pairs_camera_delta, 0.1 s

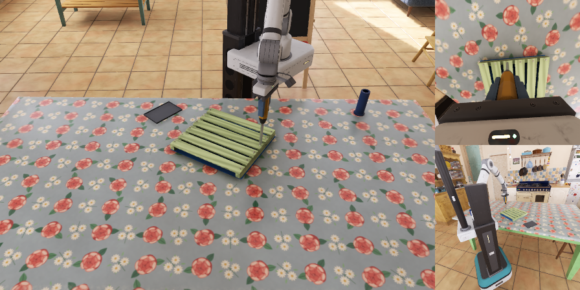R 164 -123 1266, 0 77 64, -53 54 -65, 29. Base. Camera 1672, 0 -77 -64

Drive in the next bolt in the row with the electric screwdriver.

position x=+1 y=+5 z=+3 grip=-20 | base forward=+0 left=+0 turn_left=+0.0
